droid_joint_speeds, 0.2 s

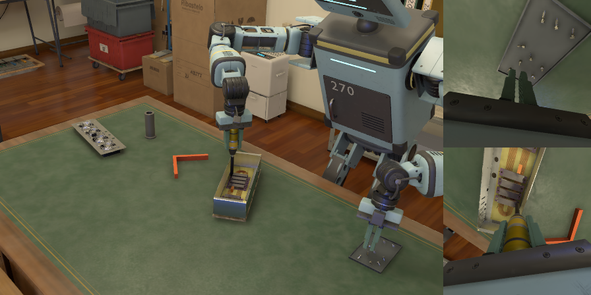R joints 122 40 -108 101 -87 76 -3, 504 -205 141, 0 -1 -100, 89 -46 0, 33. L joints 74 59 -66 107 56 -74 65, 510 334 43, 27 2 -96, -31 95 -7, 8. Torso joints 425. Base. Camera 1550 775 918, -62 -62 -48, -71 70 2

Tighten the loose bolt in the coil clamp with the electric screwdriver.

[0.04, 0.01, 0.03, 0.01, 0.04, 0.05, -0.01, 1.00, 0.00, 0.00, 0.00, 0.00, 0.00, 0.00, 0.00, 0.84, 0.000, 0.000, 0.000, 0.00]
